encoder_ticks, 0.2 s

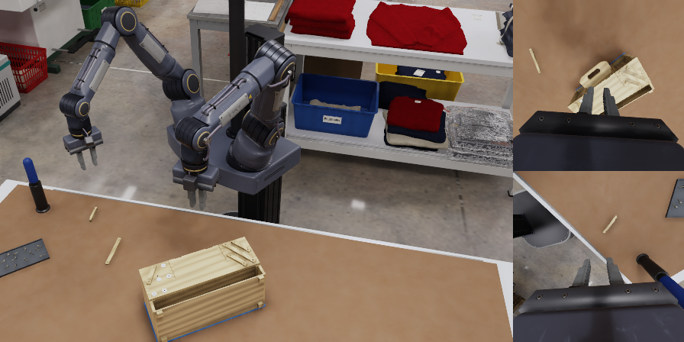R joints -13 34 -9 94 -18 56 116, 493 -185 172, -1 0 -100, 99 -17 -1, 30. L joints 5 17 -1 87 -20 74 22, 465 327 291, 1 0 -100, -39 92 -1, 17. Torso joints 505. Base. Camera 1111 1102 1186, -59 -52 -62, -67 74 2
1898,2439,1944,3114,1841,2685,3366,30,2105,2241,2034,3037,1815,2892,2300,17,505,0,0,2048

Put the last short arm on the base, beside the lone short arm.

1873,2522,1899,3095,1879,2615,3542,30,2108,2152,2036,3126,1812,2899,2264,17,505,0,0,2048
